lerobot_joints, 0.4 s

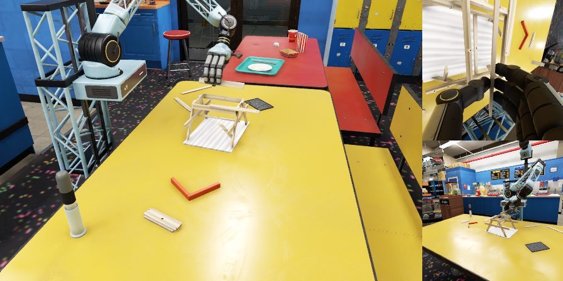R joints -74 49 -61 115 5 61 113, 537 97 235, -16 -66 -73, -16 -72 68, 1, tips 0 -15 176, 30 10 178, 0 10 178, -30 10 178. Torso joints 505. Base. Camera 730 -1325 729, -13 86 -49, 99 14 -1
{"j1.pos": -73.9, "j2.pos": 49.0, "j3.pos": -61.4, "j4.pos": 114.6, "j5.pos": 5.4, "j6.pos": 60.6, "j7.pos": 113.4, "grip.pos": 1, "thumb_x.pos": 0.0, "thumb_y.pos": -14.6, "thumb_z.pos": 175.6, "index_x.pos": 30.3, "index_y.pos": 10.2, "index_z.pos": 177.8, "middle_x.pos": 0.0, "middle_y.pos": 9.9, "middle_z.pos": 178.1, "ring_x.pos": -30.3, "ring_y.pos": 9.9, "ring_z.pos": 177.8, "t1.pos": 505.2, "forward.pos": 0.0, "left.pos": 0.0, "turn_left.pos": 0.0}

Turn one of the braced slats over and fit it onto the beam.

{"j1.pos": -67.2, "j2.pos": 37.8, "j3.pos": -66.6, "j4.pos": 120.9, "j5.pos": 23.6, "j6.pos": 49.8, "j7.pos": 90.0, "grip.pos": 0, "thumb_x.pos": 0.0, "thumb_y.pos": -7.6, "thumb_z.pos": 172.6, "index_x.pos": 30.3, "index_y.pos": 6.8, "index_z.pos": 176.5, "middle_x.pos": 0.0, "middle_y.pos": 5.8, "middle_z.pos": 176.1, "ring_x.pos": -30.3, "ring_y.pos": 6.9, "ring_z.pos": 176.9, "t1.pos": 505.2, "forward.pos": 0.0, "left.pos": 0.0, "turn_left.pos": 0.0}
